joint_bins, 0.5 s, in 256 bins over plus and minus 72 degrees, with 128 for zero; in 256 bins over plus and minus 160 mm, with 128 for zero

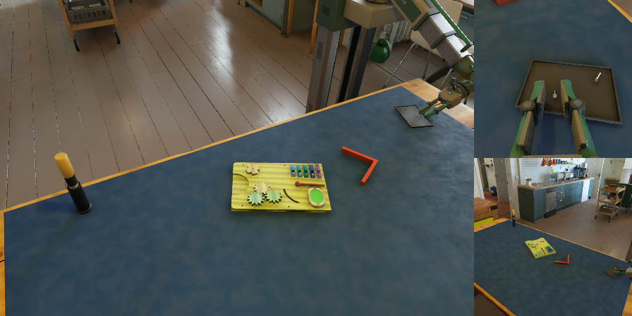R joints -3 64 91 91 -60 -87 -62, 596 -169 33, -13 -87 -47, -99 15 0, 21. Torso joints 693. Base. Camera 1315 -1388 872, -66 33 -67, 45 89 0

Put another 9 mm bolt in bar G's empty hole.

128 128 129 129 129 126 129 28 128 128 128 128
